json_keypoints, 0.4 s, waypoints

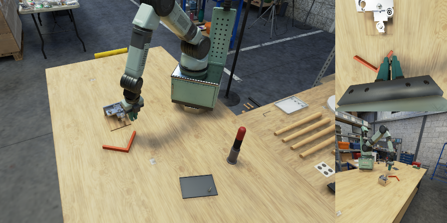R 353 -238 126, -9 -13 -99, -82 57 0, 11. Camera 1030 166 841, -71 -24 -66, -32 95 1
{"arm": {"points": [363.4, -222.8, 244.8, 365.1, -246.6, 126.3, 340.0, -229.0, 126.3]}}

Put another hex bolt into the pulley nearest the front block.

{"arm": {"points": [277.8, -316.0, 241.8, 291.6, -315.7, 122.2, 278.1, -301.0, 122.3]}}
